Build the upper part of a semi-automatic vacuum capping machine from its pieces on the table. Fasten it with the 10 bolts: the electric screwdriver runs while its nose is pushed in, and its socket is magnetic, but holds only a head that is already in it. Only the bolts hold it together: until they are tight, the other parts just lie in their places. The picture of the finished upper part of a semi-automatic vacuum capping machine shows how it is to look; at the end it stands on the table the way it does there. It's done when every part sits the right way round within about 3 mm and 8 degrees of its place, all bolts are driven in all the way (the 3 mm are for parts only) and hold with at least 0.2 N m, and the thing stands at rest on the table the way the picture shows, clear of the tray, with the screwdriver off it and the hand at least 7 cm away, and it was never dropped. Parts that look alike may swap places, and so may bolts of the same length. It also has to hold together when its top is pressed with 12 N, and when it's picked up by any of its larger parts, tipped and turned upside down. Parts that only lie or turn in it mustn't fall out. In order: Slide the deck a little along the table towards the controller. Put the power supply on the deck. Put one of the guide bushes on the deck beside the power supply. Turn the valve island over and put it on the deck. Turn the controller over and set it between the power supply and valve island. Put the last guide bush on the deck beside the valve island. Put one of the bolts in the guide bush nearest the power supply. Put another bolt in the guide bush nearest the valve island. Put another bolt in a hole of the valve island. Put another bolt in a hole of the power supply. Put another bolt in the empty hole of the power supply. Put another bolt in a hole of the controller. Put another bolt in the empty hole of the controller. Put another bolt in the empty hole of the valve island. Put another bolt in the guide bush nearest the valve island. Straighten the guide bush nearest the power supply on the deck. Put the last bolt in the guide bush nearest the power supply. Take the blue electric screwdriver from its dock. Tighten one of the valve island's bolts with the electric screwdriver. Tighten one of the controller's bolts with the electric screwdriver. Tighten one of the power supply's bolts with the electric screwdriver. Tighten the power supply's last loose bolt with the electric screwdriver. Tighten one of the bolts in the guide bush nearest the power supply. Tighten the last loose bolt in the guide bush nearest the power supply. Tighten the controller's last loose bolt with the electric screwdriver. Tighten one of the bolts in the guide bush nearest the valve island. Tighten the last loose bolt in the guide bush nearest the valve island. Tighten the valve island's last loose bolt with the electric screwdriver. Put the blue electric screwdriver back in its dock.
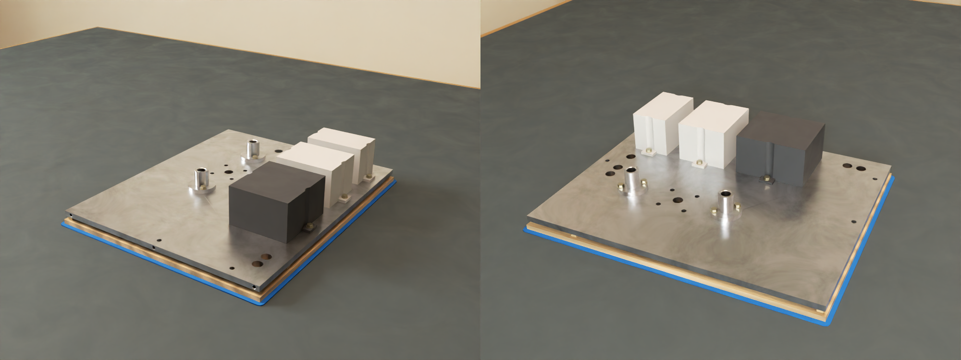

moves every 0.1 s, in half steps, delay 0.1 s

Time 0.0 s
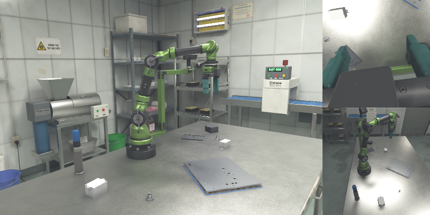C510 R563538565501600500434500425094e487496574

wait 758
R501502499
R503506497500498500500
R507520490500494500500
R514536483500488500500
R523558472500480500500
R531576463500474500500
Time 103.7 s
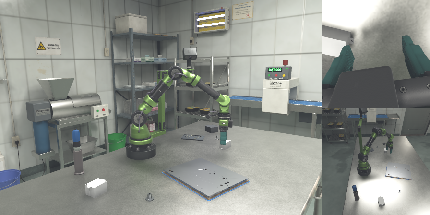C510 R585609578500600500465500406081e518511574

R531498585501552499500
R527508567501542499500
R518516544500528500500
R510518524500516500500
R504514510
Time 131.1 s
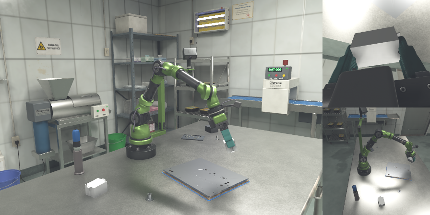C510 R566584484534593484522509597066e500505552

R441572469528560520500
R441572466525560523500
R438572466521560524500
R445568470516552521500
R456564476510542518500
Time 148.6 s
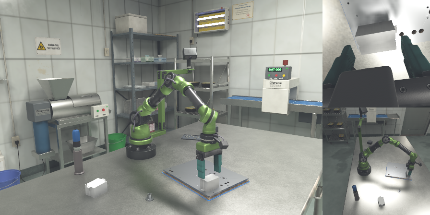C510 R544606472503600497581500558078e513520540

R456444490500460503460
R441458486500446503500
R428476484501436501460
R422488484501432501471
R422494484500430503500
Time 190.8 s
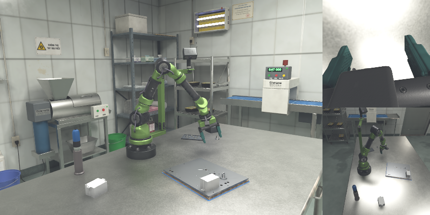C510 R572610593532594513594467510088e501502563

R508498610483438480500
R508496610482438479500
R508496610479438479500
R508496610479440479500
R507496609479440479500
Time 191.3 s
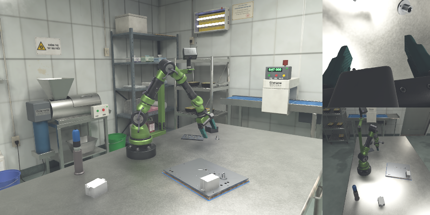C510 R575609623540590517564459565088e507504576

R507496609477440477500
R507496612476442476500
R505496613473442476500e528528551
R507496612472442474500e538536538
R508496610472444474500e545544534
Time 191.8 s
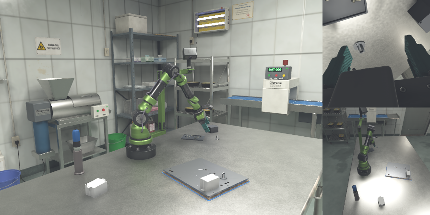C510 R576608650547586520516469594088e513509591

R510498609473446476500e547552535
R511504596476452479500e544554535
R514510582480458480500e537556534
R517514559484472484500e531550526
R515516538492484491500e527542516
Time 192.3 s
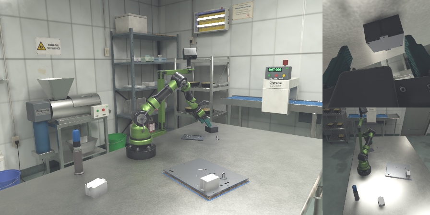C510 R580609678554580524465496593088e524523600

R511514520497492497500e521530504
R507508507
Re507508496
hold
hold
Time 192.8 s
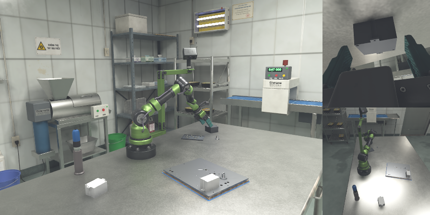C510 R582612682555580524460500592088e529530602

hold
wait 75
R501504501e506508500
R506510503
R514520506e520530500
R520528509500500497500e525542500
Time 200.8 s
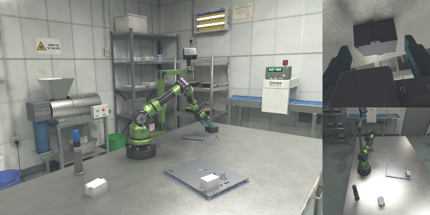C510 R583613682555580524460500592088e530531602

R521530507e525546500
R518524507e521540499
R511514506
R504506501e508516497
hold
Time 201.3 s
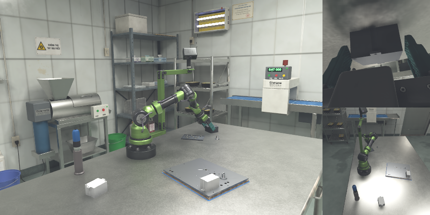C510 R587619684556579524460500592088e535541602

hold
hold
R501500501500500500460
R501500501500500500460
R500500500500500500460
hold
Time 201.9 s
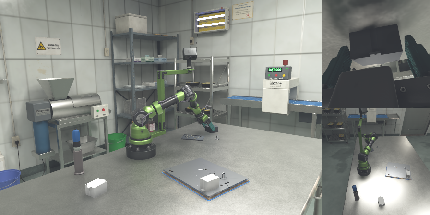C510 R587619684556579524460500592086e536542601

R500500500500500500460
R500500500500500500490
R500500500500500500490
R500500500500500500490
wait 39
R500498500
R500496500
R500484497501502501500
R500468492500504503500
R500456477500512506500
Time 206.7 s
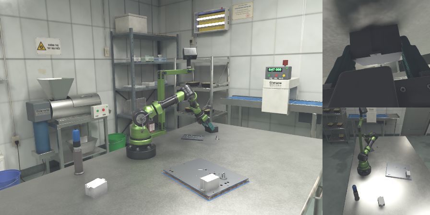C510 R587619684556579524460500592073e536541601

R502452459501524510500
R503456435500536514500
R503470415500546517500
R500482404499554516500e494474466
R499490397497560514500
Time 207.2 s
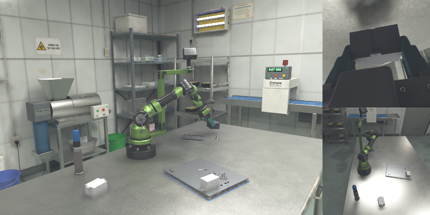C510 R587608670551585511485496599073e533533595

R499496394496562513500
R500498393494562508500
R499500394493562504500
R502500394492564500500
R502500394490564496500e496492484
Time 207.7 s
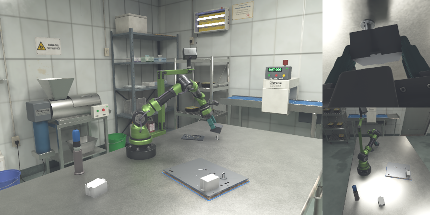C510 R587606643541590482540500592073e531527588

R502504394487562493500
R502508397487558490500
R500514401487554487500
R499524417487546487500
R499534436489536489500
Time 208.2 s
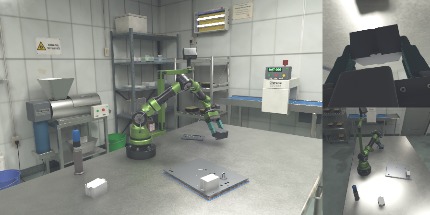C510 R587608618530585457579503561073e530525584

R500538460492524491500
R501538479496512496500
R500530492
R500522497
R500512500e507512496
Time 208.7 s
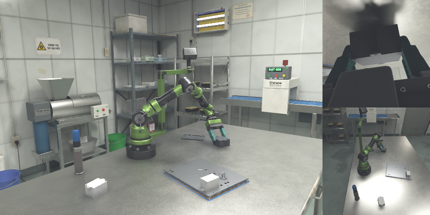C510 R586618605524580444592500540073e533530585

hold
R500502500
R500502500500500500500
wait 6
R500502500500500500515
hold
hold
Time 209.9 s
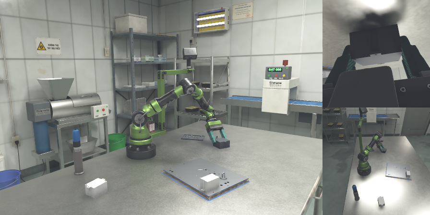C510 R587619605524579444592500540073e534531584

hold
hold
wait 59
R499498501
R499494504
R496486510
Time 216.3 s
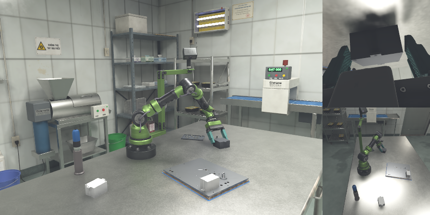C510 R586619605524579444592500540088e534531584

R493476516
R491464520
R490450521501502499500
R491438517504504496500
R493428507511510492493
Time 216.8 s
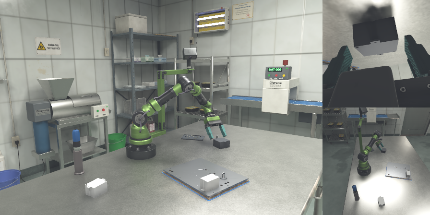C510 R585612609524579444592500539088e531527586

R494426497520518486500
R493436490528526477500e466456449
R490454484537536472500
R489472480544542470500
R489486480548546472500
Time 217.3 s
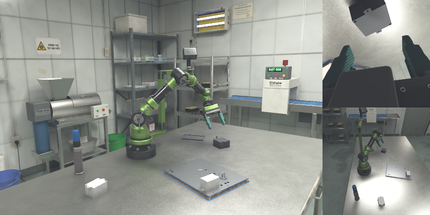C510 R582595609528585457596477518081e522515577

R489494480551548475500
R487498482552550476500e459480433
R487500482552552479500
R489502480554552483500
R489506480555550487500
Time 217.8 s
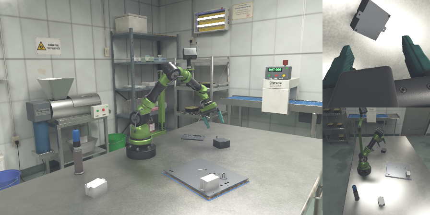C510 R579593603537592484583460462081e511509559

R487510479555548490500e462500436
R487520482552548493500
R490536484551544497500
R497550489544536499500
R504562493531526500500
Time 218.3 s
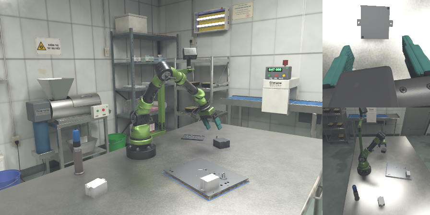C510 R576597598544589511552484416081e502509545

R508562497520516500500e533524490
R511550503511508500500
R510534504504504501500
R508516503
R503506500
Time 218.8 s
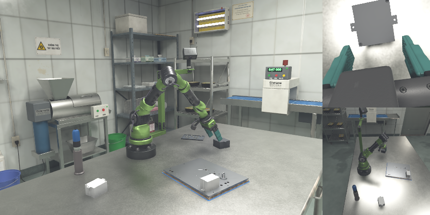C510 R578611598546586520540500408081e508514542

hold
R500500500
hold
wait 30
R501504501
R503508503
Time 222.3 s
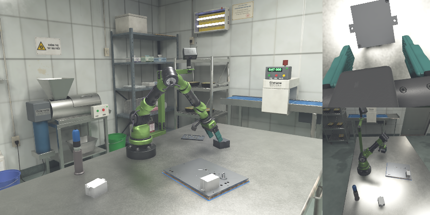C510 R579612598546587520540500408081e509515542

R510518504
R516528507
R517532509
R516528507
R510518504
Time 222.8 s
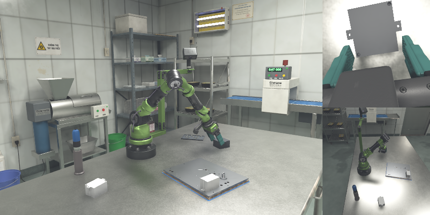C510 R582618600546587520540500408081e514518543

R503510503
R501504501
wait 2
R500500500500500500460
R500500500500500500460
R500500500500500500460
hold
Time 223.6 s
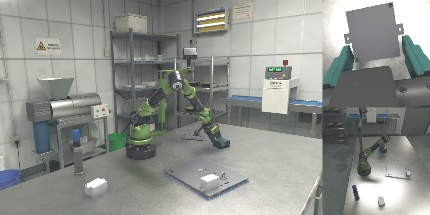C510 R583620600546587520540500408081e517520544

hold
R500500500500500500460
R500500500501500499490
R500498500500500500490
R500500500500500500490
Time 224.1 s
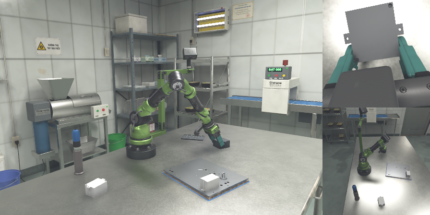C510 R583620600546586520540500408066e517520544

hold
hold
hold
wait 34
R500496500
R500494500501500501500
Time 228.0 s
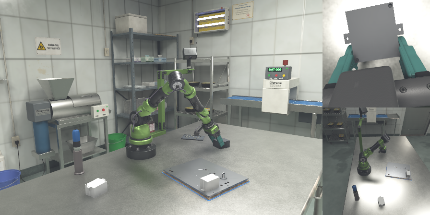C510 R583620600546587520540500408066e517520544

R500480500503500503500
R500466497504504504500
R499454490510510513500
R494450486518516524500e478516449
R490458479527522535500
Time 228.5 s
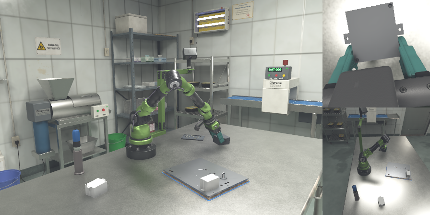C510 R582612599540589523535508407066e513519541

R486470475531528545500
R485480473531532554500
R483486474530534558500
R483492474527536561500e518546476
R483494472522534562500
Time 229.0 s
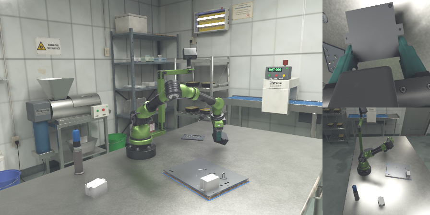C510 R578606592507591541496541409066e512529528

R483494469518532564500
R483494469515532564500
R485496470511530565500e530538504
R485496470508528568500
R483496469505526568500
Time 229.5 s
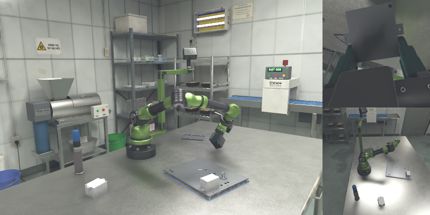C510 R574605584471576558446537424066e519540527

R485498470504522566500
R489506475501518558500
R490514479498512547500
R493520487499506530500
R496524493501504516500
